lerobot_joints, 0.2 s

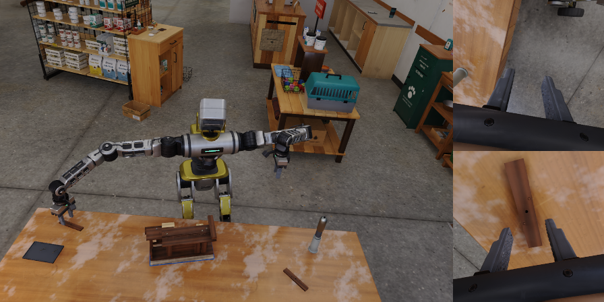R joints 91 95 -113 47 -75 74 -108, 203 -748 43, 0 0 -100, 84 -54 0, 46. L joints 143 74 -109 123 -60 108 -48, 297 300 301, 0 0 -100, -99 17 0, 38. Torso joints 340. Base. Camera 1472 -316 1346, -78 23 -58, 22 97 8
{"right_j1.pos": 91.1, "right_j2.pos": 95.5, "right_j3.pos": -113.1, "right_j4.pos": 47.0, "right_j5.pos": -74.6, "right_j6.pos": 74.1, "right_j7.pos": -107.8, "right_grip.pos": 42, "left_j1.pos": 142.5, "left_j2.pos": 73.6, "left_j3.pos": -109.4, "left_j4.pos": 123.4, "left_j5.pos": -60.3, "left_j6.pos": 107.8, "left_j7.pos": -48.0, "left_grip.pos": 35, "t1.pos": 340.4, "forward.pos": 0.0, "left.pos": 0.0, "turn_left.pos": 0.0}

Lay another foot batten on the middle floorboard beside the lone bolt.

{"right_j1.pos": 88.4, "right_j2.pos": 93.6, "right_j3.pos": -117.8, "right_j4.pos": 45.7, "right_j5.pos": -68.4, "right_j6.pos": 69.5, "right_j7.pos": -109.1, "right_grip.pos": 42, "left_j1.pos": 142.6, "left_j2.pos": 73.7, "left_j3.pos": -109.4, "left_j4.pos": 123.4, "left_j5.pos": -60.3, "left_j6.pos": 107.8, "left_j7.pos": -48.0, "left_grip.pos": 35, "t1.pos": 340.4, "forward.pos": 0.0, "left.pos": 0.0, "turn_left.pos": 0.0}
